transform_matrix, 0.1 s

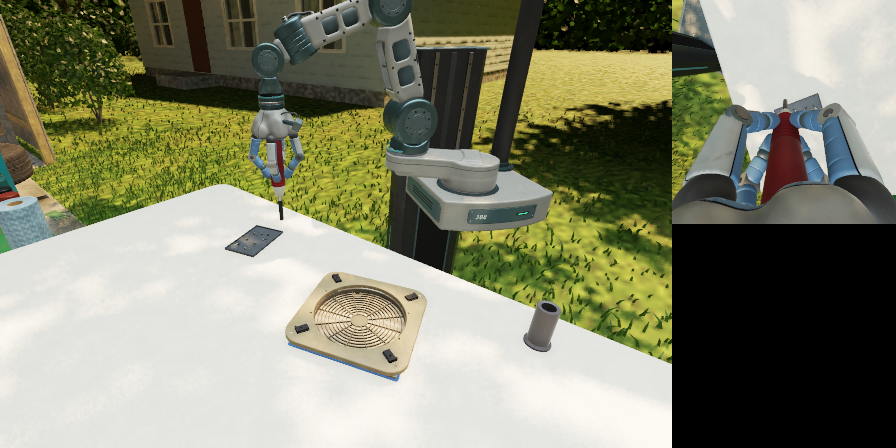R -3 -491 214, 0 1 -100, -22 -98 -1, 27, tips 0 -21 156, 24 0 157, 0 26 156, -23 0 157. Base. Camera 879 -498 523, -87 15 -47, 17 98 0
matrix: 0.976 -0.218 -0.001 -0.003 -0.218 -0.976 0.014 -0.491 -0.004 -0.013 -1.000 0.214; gripper: 0.027; thumb: 0.000 -0.021 0.156; index: 0.024 0.000 0.157; middle: 0.000 0.026 0.156; ring: -0.023 0.000 0.157
base: 0.000 0.000 0.000

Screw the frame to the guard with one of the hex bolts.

matrix: 0.927 -0.375 -0.006 -0.038 -0.375 -0.927 0.008 -0.528 -0.009 -0.005 -1.000 0.205; gripper: 0.013; thumb: -0.001 0.001 0.144; index: -0.013 -0.002 0.132; middle: -0.004 -0.012 0.130; ring: 0.017 -0.002 0.131
